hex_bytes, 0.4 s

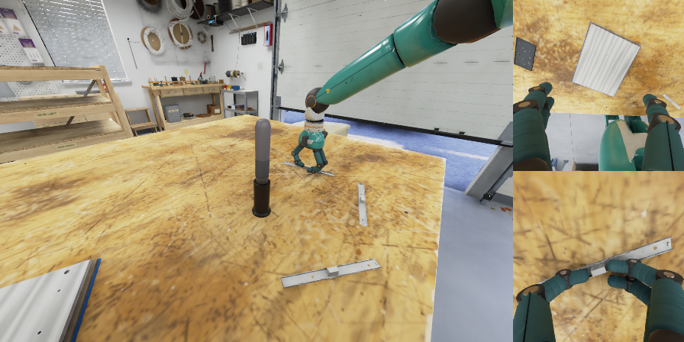R 181 307 545, 0 100 0, 64 0 -77, 23, tips 0 -21 129, 12 20 131, -12 19 130. L -379 -84 -27, 0 100 0, 71 0 71, 126, tips 0 75 145, 12 -74 147, -12 -74 147. Base. Head -45 30. Camera 307, 0 50 87, 100 0 0

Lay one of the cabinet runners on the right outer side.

7FA7FC800800800800EAB8008467FF8007A98018007A57FF800800800800800800000800800800800800800800800800800800800800800
